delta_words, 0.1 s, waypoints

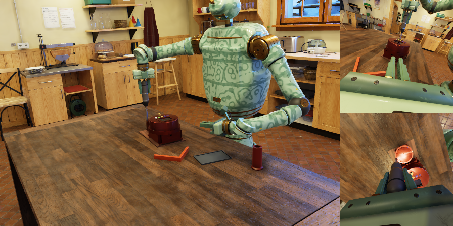R -159 366 1662, -1 100 0, 97 1 24, 36. L 130 472 1359, -74 10 66, 66 -1 75, 8. Base. Camera 615, -2 29 96, 100 6 0

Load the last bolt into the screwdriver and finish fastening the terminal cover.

R down 5 tipaway 0 close 10 L away 1 tipaway 0 open 1 B500500500
